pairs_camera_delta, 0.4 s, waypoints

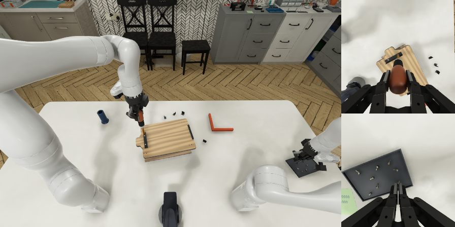R 666 239 807, 0 63 77, -100 -5 4, 2. L -146 3 707, 0 63 77, 30 -74 60, 34. Camera 1581, 0 -63 -77

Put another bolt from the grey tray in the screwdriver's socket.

R: position x=+0 y=+0 z=+0 rotation rx=-0.1 ry=+0.0 rz=+0.0 grip=-2 | L: position x=+2 y=+7 z=-7 grip=-34
